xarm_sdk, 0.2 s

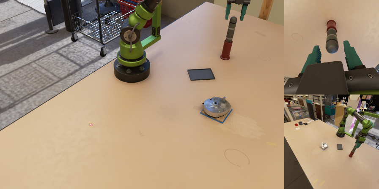R 280 392 223, 0 0 -100, -86 -50 0, 55. Camera 749 -820 841, -48 57 -66, 77 64 0
arm.set_servo_cartesian([279.7, 392.0, 223.5, 180.0, -0.1, -59.9])
arm.set_gripper_position(499)

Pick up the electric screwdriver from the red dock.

arm.set_servo_cartesian([278.9, 392.0, 197.5, 180.0, -0.1, -59.9])
arm.set_gripper_position(438)
